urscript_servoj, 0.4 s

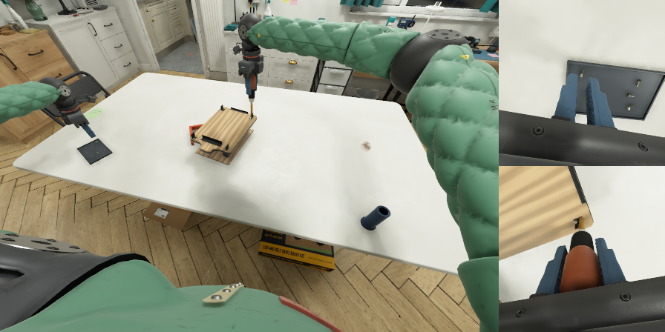R joints 97 4 -96 69 -82 89 -6, 866 197 221, -1 -2 -100, 94 -34 0, 34. L joints 14 89 -26 82 90 -78 -39, 596 893 54, -1 1 -100, -52 -85 0, 13. Torso joints 601. Camera 138 28 596, 63 15 -76, 24 -97 0
servoj([1.6905, 0.0629, -1.6682, 1.1970, -1.4354, 1.5489, -0.1017]) # right
rq_move(176) # right
servoj([0.2420, 1.5528, -0.4493, 1.4258, 1.5790, -1.3572, -0.6840]) # left
rq_move(226) # left
set_torso([0.601])

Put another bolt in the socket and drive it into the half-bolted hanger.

servoj([1.6853, 0.0631, -1.6756, 1.2006, -1.4468, 1.5417, -0.0989]) # right
rq_move(255) # right
servoj([0.2427, 1.5511, -0.4491, 1.4246, 1.5775, -1.3581, -0.6842]) # left
